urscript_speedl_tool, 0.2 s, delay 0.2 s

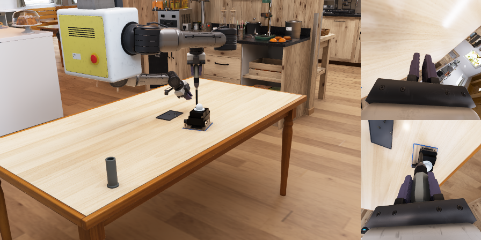R 73 454 1977, 0 100 1, 100 0 -3, 30. L 32 648 2191, 53 74 41, 26 -60 76, 10. Base. Camera 733, -1 34 94, 100 3 0

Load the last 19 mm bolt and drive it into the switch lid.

speedl(in_tool([0.000, 0.000, 0.000, 0.00, 0.00, 0.00]), a=5) # right
rq_move(255) # right
speedl(in_tool([0.025, -0.012, 0.008, 0.14, 0.45, -1.61]), a=5) # left
rq_move(228) # left
set_base([0.000, 0.000, 0.00])
